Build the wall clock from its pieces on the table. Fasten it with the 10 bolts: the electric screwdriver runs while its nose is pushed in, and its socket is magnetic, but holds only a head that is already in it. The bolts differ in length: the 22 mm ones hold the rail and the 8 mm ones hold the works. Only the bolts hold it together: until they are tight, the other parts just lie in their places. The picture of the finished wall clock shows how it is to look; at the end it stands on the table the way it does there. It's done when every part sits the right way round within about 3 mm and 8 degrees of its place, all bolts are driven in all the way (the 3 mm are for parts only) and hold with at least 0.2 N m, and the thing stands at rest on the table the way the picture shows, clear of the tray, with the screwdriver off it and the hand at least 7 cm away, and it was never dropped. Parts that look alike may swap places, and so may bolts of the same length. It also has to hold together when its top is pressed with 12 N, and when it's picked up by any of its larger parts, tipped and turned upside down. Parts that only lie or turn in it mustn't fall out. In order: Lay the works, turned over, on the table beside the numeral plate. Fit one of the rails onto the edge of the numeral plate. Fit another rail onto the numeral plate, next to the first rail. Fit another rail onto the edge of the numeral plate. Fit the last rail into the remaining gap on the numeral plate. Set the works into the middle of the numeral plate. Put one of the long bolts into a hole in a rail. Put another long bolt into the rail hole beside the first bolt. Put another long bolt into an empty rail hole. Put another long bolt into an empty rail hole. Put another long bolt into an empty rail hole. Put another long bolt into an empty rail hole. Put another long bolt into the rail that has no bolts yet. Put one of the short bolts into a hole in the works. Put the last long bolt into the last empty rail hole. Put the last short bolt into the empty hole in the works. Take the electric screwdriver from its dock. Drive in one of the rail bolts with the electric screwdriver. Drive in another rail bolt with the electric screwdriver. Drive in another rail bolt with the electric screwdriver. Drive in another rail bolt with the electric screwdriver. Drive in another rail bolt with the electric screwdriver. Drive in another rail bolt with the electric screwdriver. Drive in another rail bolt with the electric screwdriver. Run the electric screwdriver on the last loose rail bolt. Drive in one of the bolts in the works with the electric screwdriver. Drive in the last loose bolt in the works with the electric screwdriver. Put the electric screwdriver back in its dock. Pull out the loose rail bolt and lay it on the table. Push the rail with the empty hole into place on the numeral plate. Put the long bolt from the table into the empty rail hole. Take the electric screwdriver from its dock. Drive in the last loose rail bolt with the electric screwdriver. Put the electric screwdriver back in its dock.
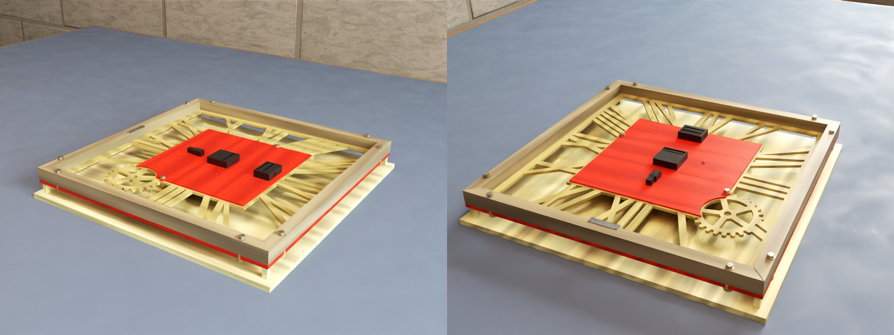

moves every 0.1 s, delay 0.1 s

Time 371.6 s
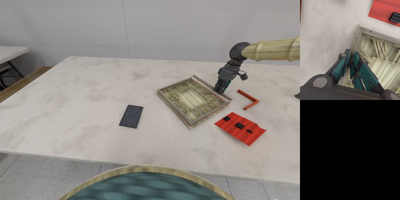C544 R607608382500600500412500452012e653508279 E506544

R499502499
hold
hold
R499499500
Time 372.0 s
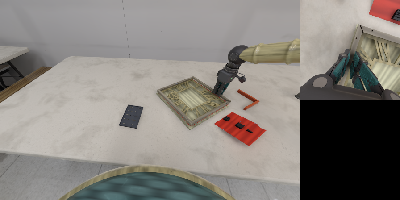C544 R606609382500600500412500452012e653508279 E506544

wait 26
R498501499
R497503498500499500500
R496503498e501503502
R497502498
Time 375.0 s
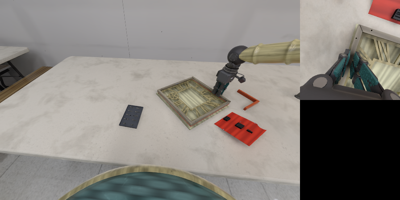C544 R606610381500600500413500451012e653508280 E506544

R498500499
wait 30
R499499499
R499500499
R500500499
hold
